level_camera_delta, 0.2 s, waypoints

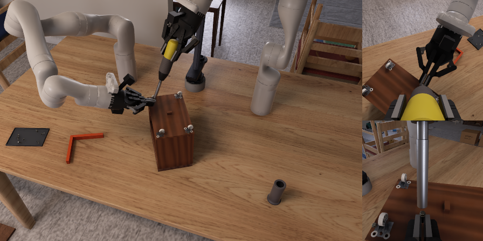R -115 736 815, 84 43 33, 37 0 -93, 2. L -29 548 847, -49 80 -34, -72 -16 67, 37. Camera 967, 0 71 70, 100 -1 0

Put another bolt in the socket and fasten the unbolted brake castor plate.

R501497501500500500499 L500499500500500500489
